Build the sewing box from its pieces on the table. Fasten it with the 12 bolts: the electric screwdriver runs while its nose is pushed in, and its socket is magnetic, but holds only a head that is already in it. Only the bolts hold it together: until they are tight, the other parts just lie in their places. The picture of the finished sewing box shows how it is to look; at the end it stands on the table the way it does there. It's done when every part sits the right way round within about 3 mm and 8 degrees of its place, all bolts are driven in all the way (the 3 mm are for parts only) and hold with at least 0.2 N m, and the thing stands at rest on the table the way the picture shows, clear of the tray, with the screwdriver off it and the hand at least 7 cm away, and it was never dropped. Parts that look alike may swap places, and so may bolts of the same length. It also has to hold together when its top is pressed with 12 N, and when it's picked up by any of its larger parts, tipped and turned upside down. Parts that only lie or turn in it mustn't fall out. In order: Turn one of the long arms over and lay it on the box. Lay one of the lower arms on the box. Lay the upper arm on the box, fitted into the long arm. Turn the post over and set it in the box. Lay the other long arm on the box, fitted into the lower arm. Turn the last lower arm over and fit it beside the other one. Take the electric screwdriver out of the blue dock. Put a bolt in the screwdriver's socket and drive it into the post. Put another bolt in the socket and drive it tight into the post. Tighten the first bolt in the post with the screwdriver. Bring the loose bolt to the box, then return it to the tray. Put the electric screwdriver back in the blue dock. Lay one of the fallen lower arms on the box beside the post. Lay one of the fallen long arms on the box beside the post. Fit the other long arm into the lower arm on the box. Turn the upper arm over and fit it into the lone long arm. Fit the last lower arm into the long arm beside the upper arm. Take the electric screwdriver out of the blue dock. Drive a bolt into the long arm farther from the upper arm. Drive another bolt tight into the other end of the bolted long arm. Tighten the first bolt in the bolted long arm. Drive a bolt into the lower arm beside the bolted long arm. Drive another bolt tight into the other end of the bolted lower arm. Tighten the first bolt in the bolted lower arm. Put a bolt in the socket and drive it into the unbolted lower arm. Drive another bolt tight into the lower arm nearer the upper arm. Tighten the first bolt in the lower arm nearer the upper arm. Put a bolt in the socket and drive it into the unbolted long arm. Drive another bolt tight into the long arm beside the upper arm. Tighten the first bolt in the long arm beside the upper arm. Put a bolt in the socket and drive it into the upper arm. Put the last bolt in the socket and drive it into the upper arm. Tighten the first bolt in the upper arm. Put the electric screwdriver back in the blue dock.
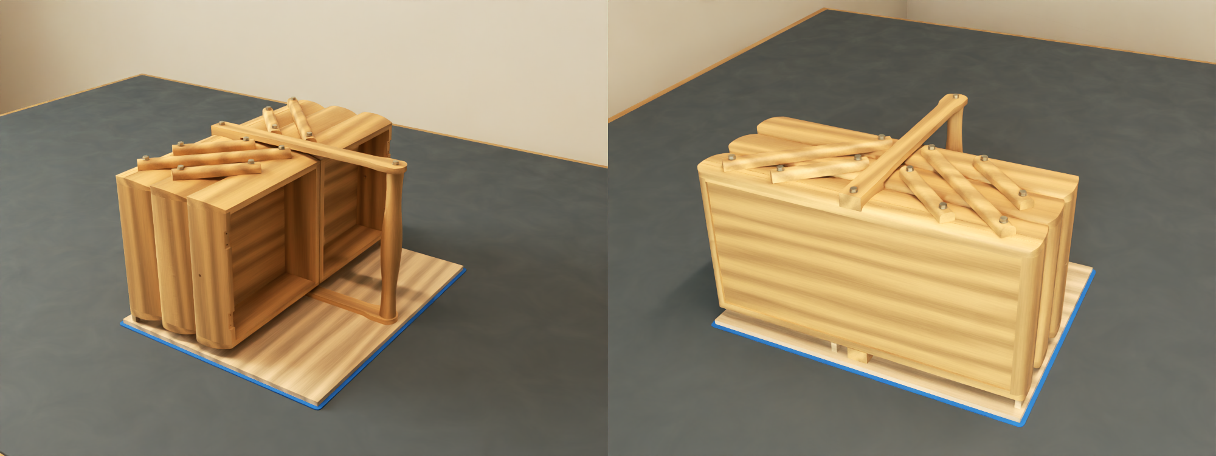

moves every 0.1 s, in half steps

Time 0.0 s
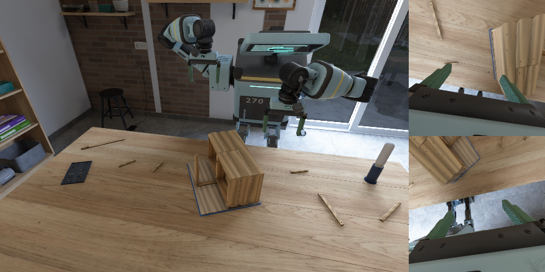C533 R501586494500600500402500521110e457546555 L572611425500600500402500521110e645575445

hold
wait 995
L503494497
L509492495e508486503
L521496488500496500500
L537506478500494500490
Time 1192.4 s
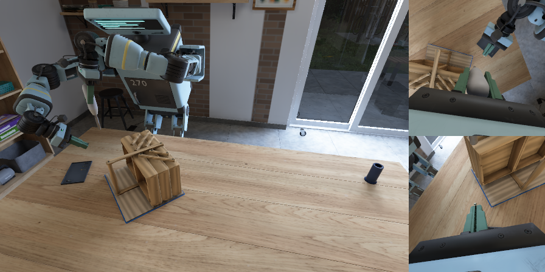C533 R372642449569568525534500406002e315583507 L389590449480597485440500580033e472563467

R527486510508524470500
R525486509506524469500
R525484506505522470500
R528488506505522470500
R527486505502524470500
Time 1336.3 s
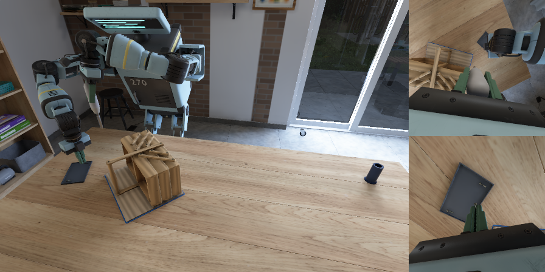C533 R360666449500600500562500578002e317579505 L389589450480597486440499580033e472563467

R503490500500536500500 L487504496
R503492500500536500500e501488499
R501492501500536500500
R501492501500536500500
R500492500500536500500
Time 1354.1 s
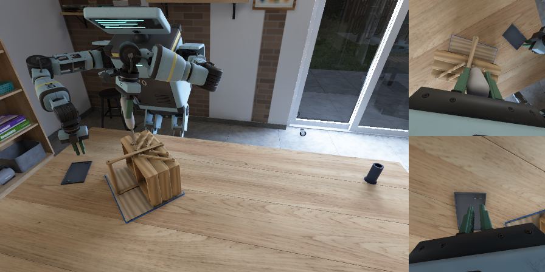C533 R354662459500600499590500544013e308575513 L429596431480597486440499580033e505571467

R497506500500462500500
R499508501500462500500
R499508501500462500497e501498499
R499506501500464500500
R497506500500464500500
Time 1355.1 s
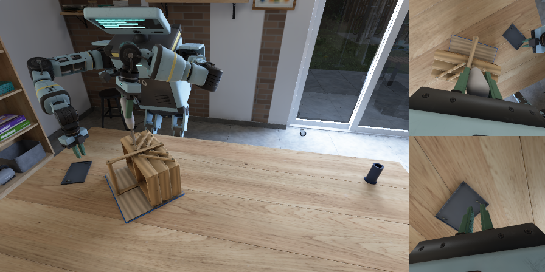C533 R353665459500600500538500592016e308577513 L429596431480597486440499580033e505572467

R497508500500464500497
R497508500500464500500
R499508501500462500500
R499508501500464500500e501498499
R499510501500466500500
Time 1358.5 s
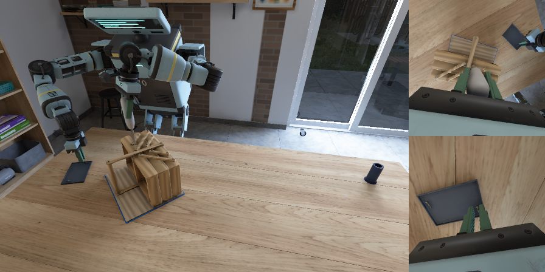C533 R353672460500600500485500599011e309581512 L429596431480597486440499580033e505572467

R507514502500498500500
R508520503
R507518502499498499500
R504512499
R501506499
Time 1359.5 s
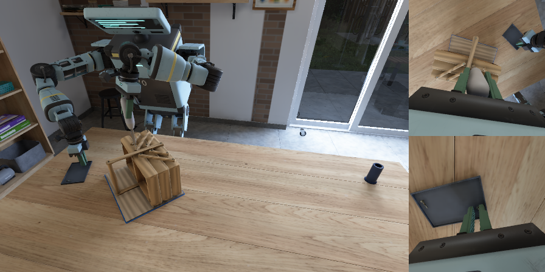C533 R354676458501600499484501599011e310584511 L429596431480597486440499580033e505572467

R500500494
R499498496
hold
R497490500
R493482501
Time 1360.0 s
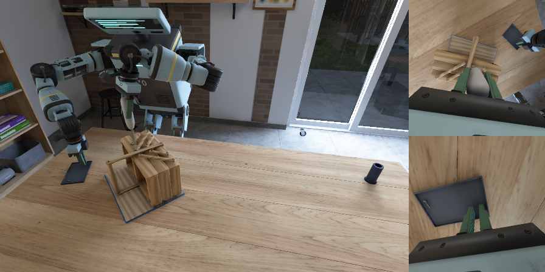C533 R354675457501600499484501599011e311583510 L429596431480597486440499580033e505572467

R491478503
R493482504
R496488501
hold
hold
hold
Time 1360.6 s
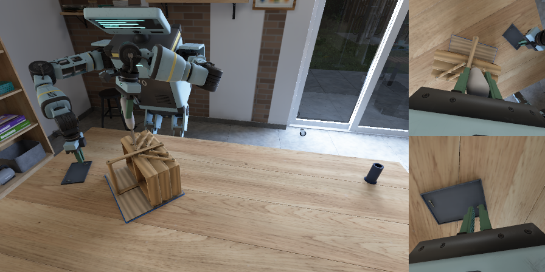C533 R353672458501600499484501599011e309581512 L429596431480597486440499580033e505572467

hold
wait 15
R501500501500498500497
R501502501
R504504501500496500500
R507506502500494500500
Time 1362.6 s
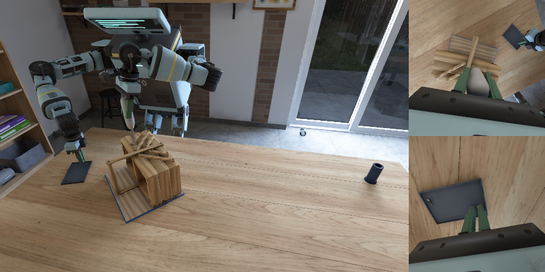C533 R353672458501600499482501598007e309582512 L429596431480597486440499580033e505572467

R508506503500494500500
R508506503500494500500
R508506503500494500500
R507506502500494500500
R507508502500494500500
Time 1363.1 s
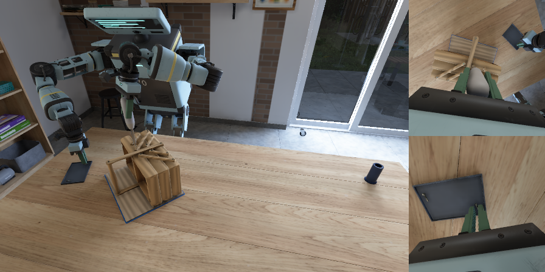C533 R355674459501600499476501597007e310583511 L429596431480597486440499580033e505572467

R508508503500494500500
R508508503500494500500
R506508503
R504508501500498500500
R503508500
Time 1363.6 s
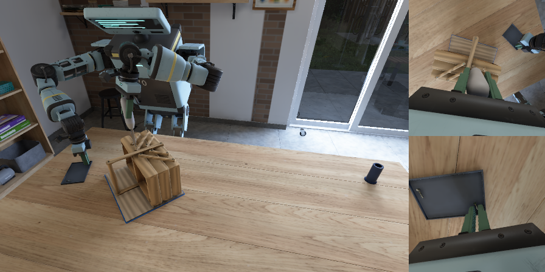C533 R357676459501600500472501596007e311584510 L429596431480597486440499580033e505572467

R500508500
R500506500
R500504500
R500504500
hold
R500500500
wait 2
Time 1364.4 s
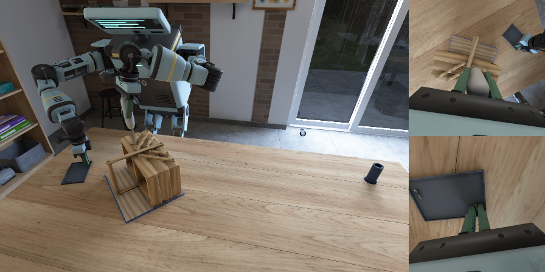C533 R357678459501600500472501596007e312585510 L429596431480597486440499580033e505572467

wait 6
R500500500500500500497
hold
hold
R501500501
hold
R500496500
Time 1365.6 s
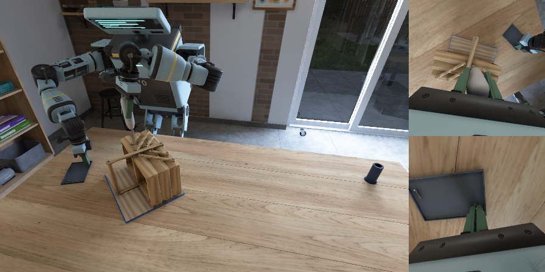C533 R357678459501600500472501596002e312585510 L429596431480597486440499580033e505572467

R500490500
R500486500
R500484500
R500484500
R500486500
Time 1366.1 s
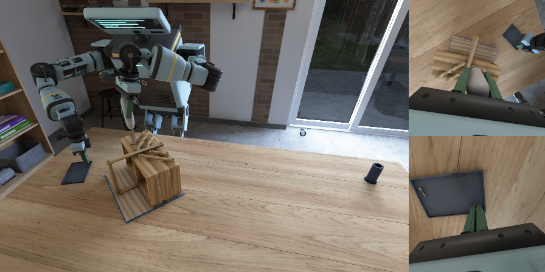C533 R357674459501600499472501596002e311583510 L429596431480597486440499580033e505572467

R499492501
hold
hold
hold
hold
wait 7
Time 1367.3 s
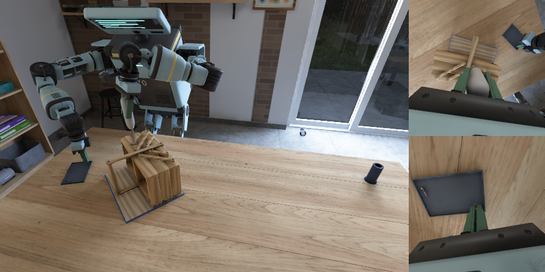C533 R357673459501600500472501596002e310582510 L429596431480597486440499580033e505572467

Le490524496
Le480542494
Le476546495
Le476540498
Le475542497
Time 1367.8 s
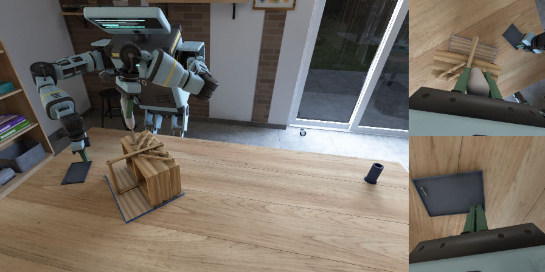C533 R357673459501600500472501596002e311582510 L429595431480597486440499580033e501581466

Le473540498
Le472538499
hold
hold
hold
hold
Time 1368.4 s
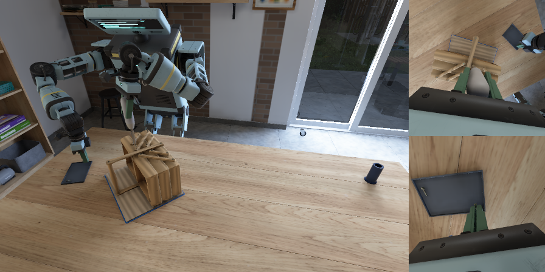C533 R357673459501600500472501596002e310582510 L429596431480597486440499580033e496588466

hold
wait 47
L501500501
L504504501
L506506500
L504504501
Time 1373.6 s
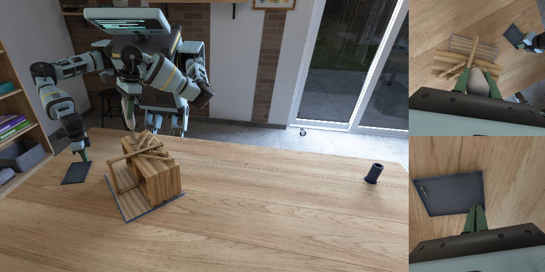C533 R357673459501600500472501596002e310582510 L430597431480597486440499580033e497589466

L501502501
R500500500
hold
hold
hold
Le493508501
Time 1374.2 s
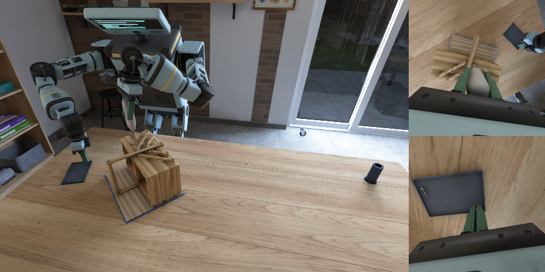C533 R357673459501600500472501596002e310582510 L430597431480597486440499580033e497589466

hold
L499500501
hold
L500500500
L499502499
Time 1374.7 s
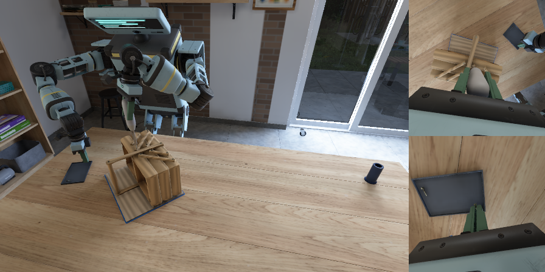C533 R357673459501600500472501596002e311582510 L430598431480597486440499580033e496590466

hold
L500502500
L500502500
L500502500
L500502500
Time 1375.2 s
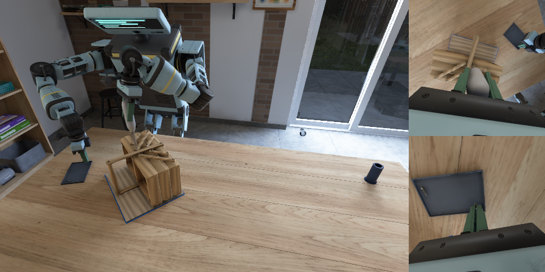C533 R357673459501600500472501596002e311582510 L430599431480597486440499580033e496591466

L500502500
L500502500
L500502500
L501502501
L500502503
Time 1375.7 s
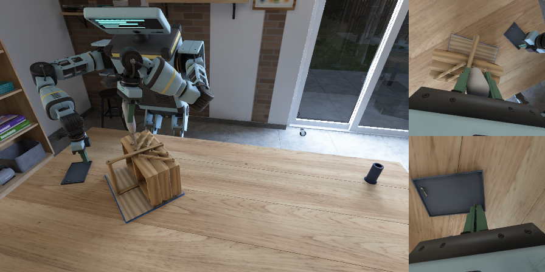C533 R357673459501600500472501596002e311582510 L430600431480597486440499580033e496592467

L500502503
L500502500
L500502500
hold
hold
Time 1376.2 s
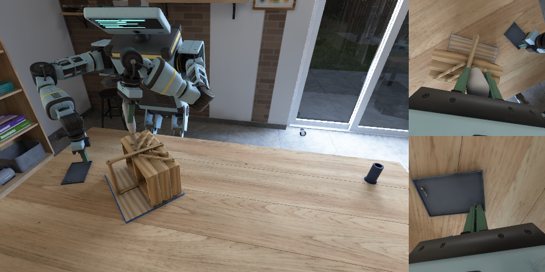C533 R357673459501600500472501596002e311582510 L430600431480597486440499580033e496592467

hold
hold
hold
hold
hold
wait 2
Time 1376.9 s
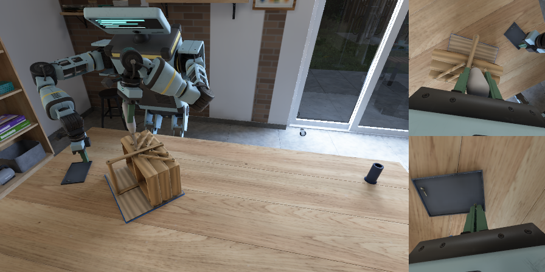C533 R357673459501600500472501596002e311582510 L430600431480597486440499580033e496592467

Le490512501
hold
L500500500
hold
L497500500
hold
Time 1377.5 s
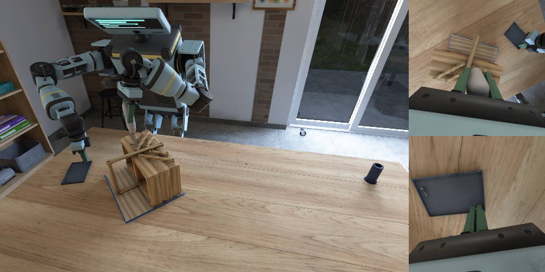C533 R357673459501600500472501596002e311582510 L430600431480597486440499580033e495593467

hold
L499500499
L501500499
hold
L503498500
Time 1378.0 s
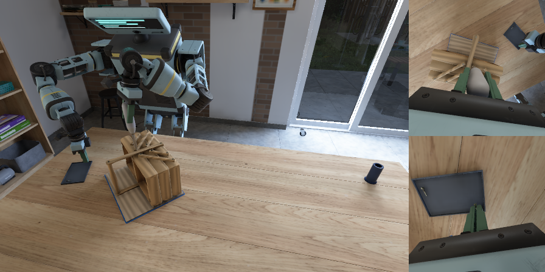C533 R357673459501600500472501596002e311582510 L430600431480597486440499580033e495594467

L503500503
L500500503
L497500503
hold
L497500500
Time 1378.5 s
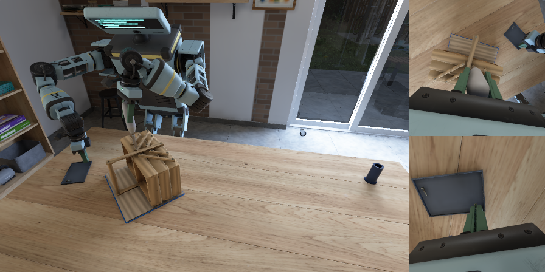C533 R357673459501600500472501596002e311582510 L429600431480597486440500580033e495594467

hold
L499500499
L500500497
hold
L501500499
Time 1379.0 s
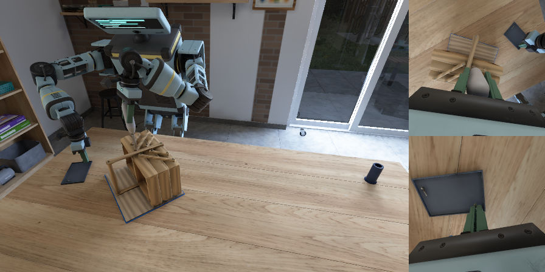C533 R357673459501600500472501596002e311582510 L429600431480597486440499580033e495593467

L503500500
hold
L501500501
hold
L499500501
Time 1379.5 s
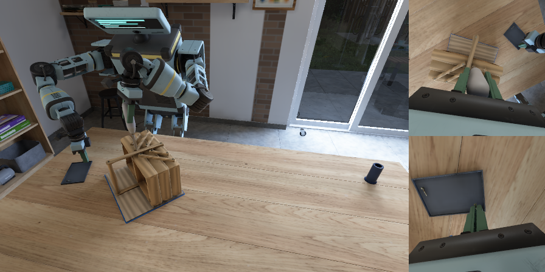C533 R357673459501600500472501596002e311582510 L430600431480597486440499580033e495594467

hold
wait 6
L500504500
L500506500
L500508500
L500510500
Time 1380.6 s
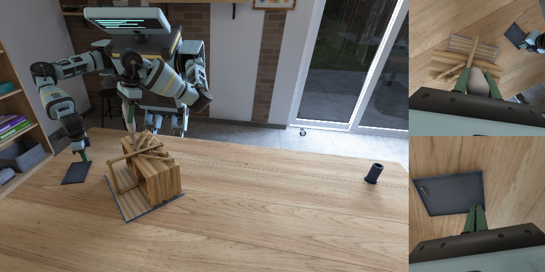C533 R357673459501600500472501596002e311582510 L429601431480597486440499580033e495594467

hold
L500510500
hold
hold
L500510500
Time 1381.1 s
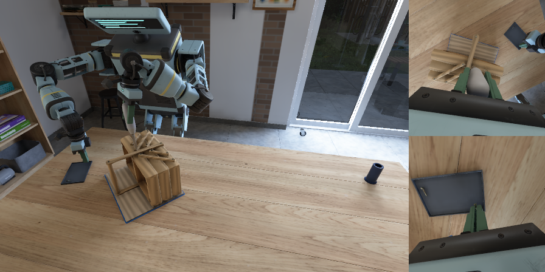C533 R357673459501600500472501596002e311582510 L429601431480597486440500580033e495594467

hold
hold
L499510499
hold
L500510500
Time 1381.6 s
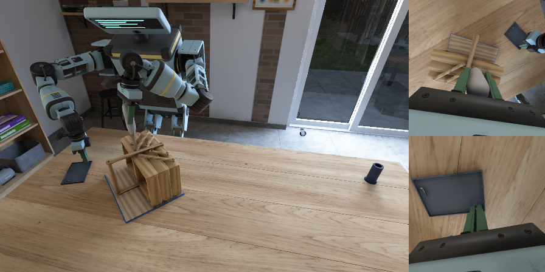C533 R357673459501600500472501596002e311582510 L429602431480597486440500580033e495594467

L500510500
hold
hold
hold
L500510500
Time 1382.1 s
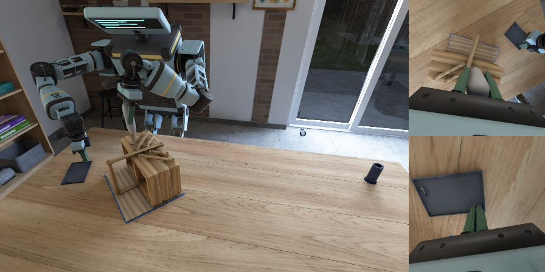C533 R357673459501600500472501596002e311582510 L429602431480597486440500580033e495595467

hold
hold
Le496512501
L500510497
hold
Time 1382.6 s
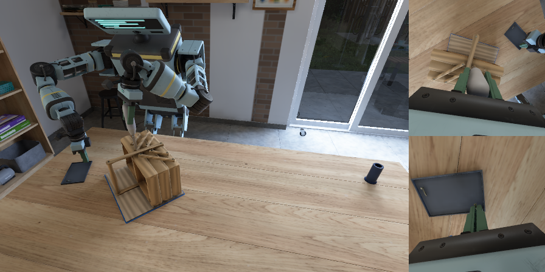C533 R357673459501600500472501596002e311583510 L429602431480597486440499580033e495596467

L500510500
hold
L500512500
hold
hold
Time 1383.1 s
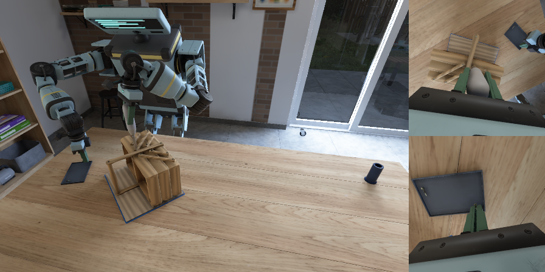C533 R357673459501600500472501596002e310582510 L429602431480597485440500580033e495596467

hold
L499512499
hold
hold
hold
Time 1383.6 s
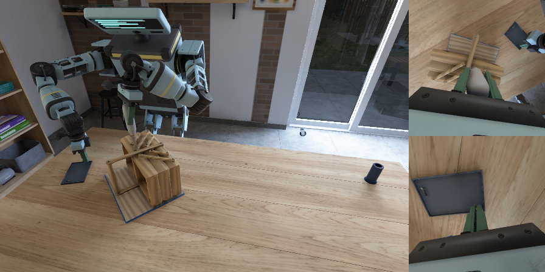C533 R357673459501600500472501596002e310582510 L429602431480597486440500580033e495596467

L500512500
hold
hold
hold
L499512499
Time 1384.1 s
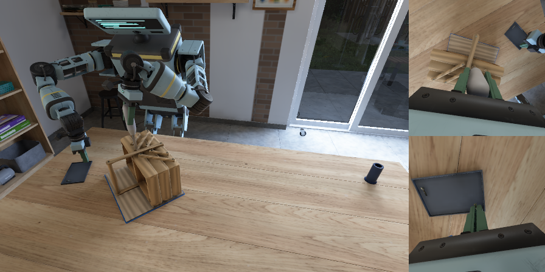C533 R357673459501600500472501596002e310582510 L429603431480597485440500580033e495596467

hold
hold
L500512500
hold
hold
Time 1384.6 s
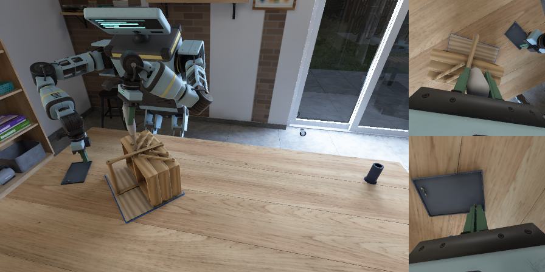C533 R357673459501600500472501596002e310582510 L429603431480597485440500580033e495596467

L499512499
hold
hold
L500512500
hold
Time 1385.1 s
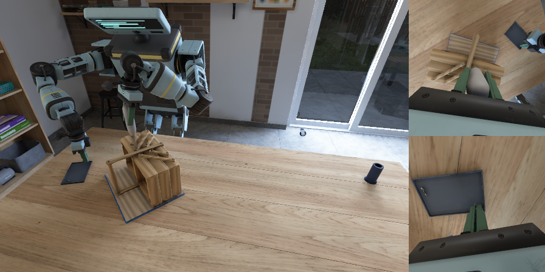C533 R357673459501600500472501596002e310582510 L429603431480597486440500580033e495596467

hold
L499512499
L499514499
hold
L499512499
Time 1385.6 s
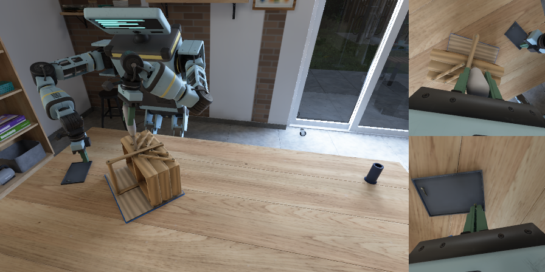C533 R357673459501600499472501596002e310582510 L429603431480597486440500580033e495596467

hold
hold
hold
hold
hold
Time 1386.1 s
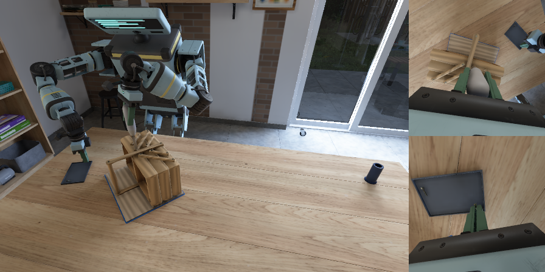C533 R357673459501600500472501596002e310582510 L429603431480597486440500580033e495596467

hold
hold
hold
hold
hold
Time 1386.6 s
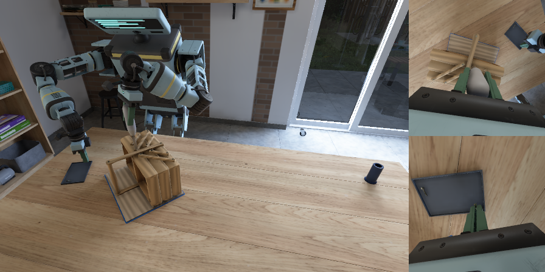C533 R357673459501600500472501596002e310582510 L429603431480597486440500580033e495596467

L500506500
L499498499
L499492499
L500490500e506484497
L500490500
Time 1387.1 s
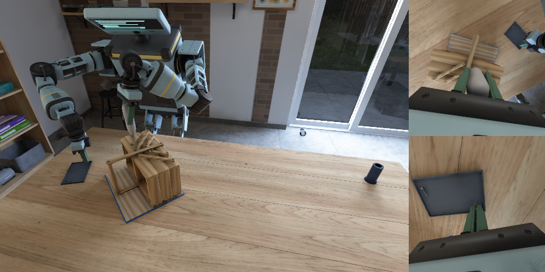C533 R357673459501600500472501596002e310582510 L429602431481597486440499580033e495595467

L501488501e510480499
hold
L500496500
hold
hold
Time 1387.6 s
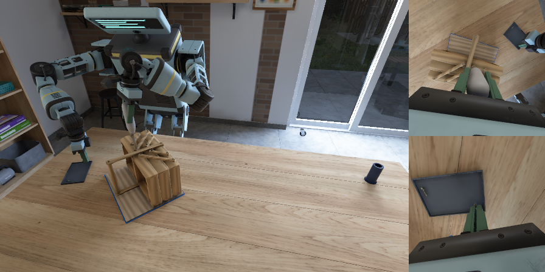C533 R357673459501600500472501596002e311582510 L429601431480597486440499580033e496592467

hold
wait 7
L501494501
L501486501e506484497
L501476504e510470496
L501468507e513462496
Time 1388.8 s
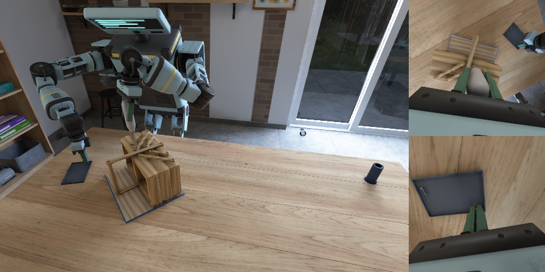C533 R357673459501600500472500596002e311582510 L429598431480597486440499580033e497589466

L504468524e521460499
L506478547e534464503
L510486568e545462507
L513494582e554458510
L514498589e554452512
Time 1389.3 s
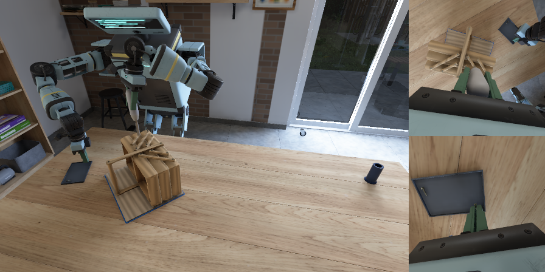C533 R357673459501600500472500596002e311582510 L431593445480597485440500580033e507578467

L512498591e549444517
L511502578e536458515
L509506558
L505512534
L503508514
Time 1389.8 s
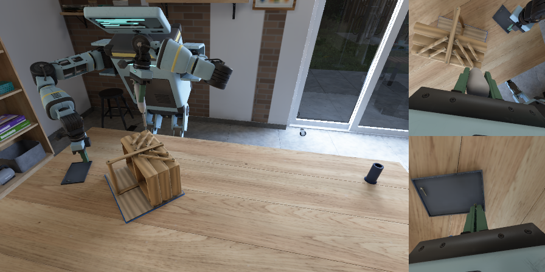C533 R357673459501600500472500596002e311582510 L433595463480597486440499580033e515571470

L501504504
hold
L500500500
hold
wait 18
L500500500
